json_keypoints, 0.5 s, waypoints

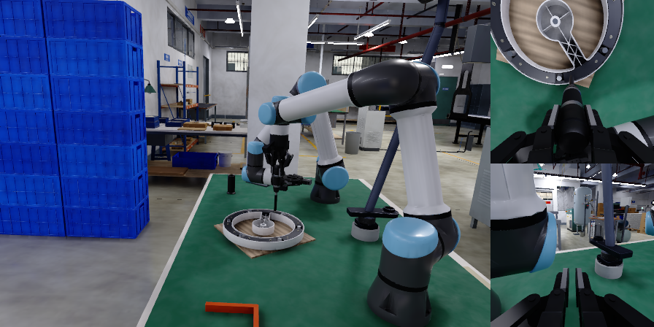R 204 -220 149, -94 34 0, 34 94 0, 8. L 343 -118 223, 0 -1 -100, 77 -64 0, 29. Camera 462 1150 542, 1 -97 -23, -100 -2 3
{"right": {"points": [316.4, -260.7, 148.6, 198.8, -233.0, 148.7, 208.3, -206.7, 148.6]}, "left": {"points": [342.8, -117.1, 342.9, 361.5, -133.5, 222.9, 323.6, -102.1, 222.8]}}

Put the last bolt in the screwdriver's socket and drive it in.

{"right": {"points": [316.5, -260.7, 148.6, 198.7, -233.5, 148.7, 208.6, -206.2, 148.6]}, "left": {"points": [342.1, -117.4, 336.5, 350.0, -124.6, 216.5, 334.5, -111.7, 216.4]}}
